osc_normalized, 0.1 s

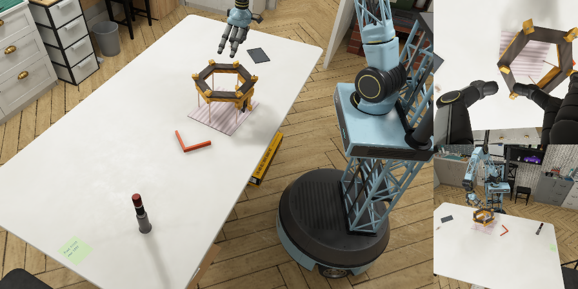R 604 -327 308, 3 6 -100, 40 92 7, 27, tips 0 -26 158, 30 125 157, 0 24 161, -30 125 157. Base. Camera 569 1095 1154, 6 -68 -73, -100 -10 0

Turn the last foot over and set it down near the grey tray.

[0.000, -0.001, -0.041, 0.000, -0.002, 0.181, 0.65, 0.000, 0.000, 0.000, 0.000, 0.000, 0.000, 0.000, 0.000, 0.000, 0.000, 0.000, 0.000, 0.000, 0.000, 0.000]
